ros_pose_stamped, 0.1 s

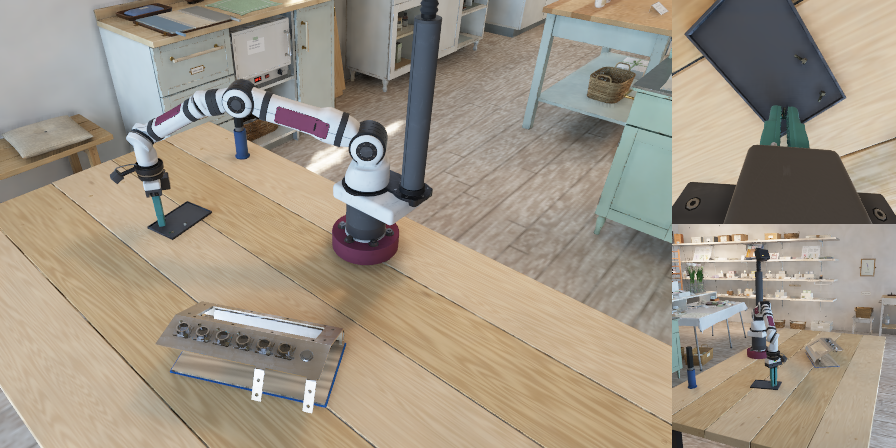R 312 -450 23, 1 0 -100, 51 86 1, 6. Camera 838 678 850, -59 -55 -59, -68 73 0
pose: {position: {x: 0.3119, y: -0.4504, z: 0.0225}, orientation: {x: 0.267, y: 0.964, z: 0.002, w: 0.005}}
gripper: {position: 0.0062}

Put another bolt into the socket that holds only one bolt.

pose: {position: {x: 0.3084, y: -0.4496, z: 0.0195}, orientation: {x: 0.266, y: 0.964, z: 0.003, w: 0.004}}
gripper: {position: 0.0055}
